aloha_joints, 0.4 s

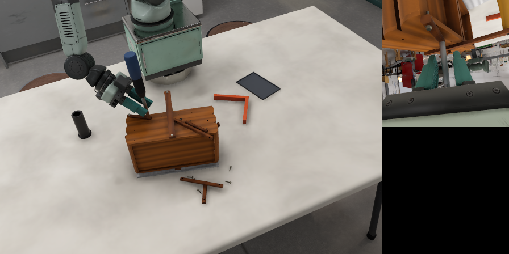R joints 61 45 18 117 62 49 -152, 408 -200 200, 53 62 -57, -76 65 0, 30. Camera 1240 -337 920, -67 22 -70, 39 92 -8
[1.066, 0.785, 0.309, 2.037, 1.080, 0.860, -2.645, 0.32]

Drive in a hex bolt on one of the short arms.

[1.049, 0.790, 0.294, 2.013, 1.053, 0.884, -2.584, 0.16]
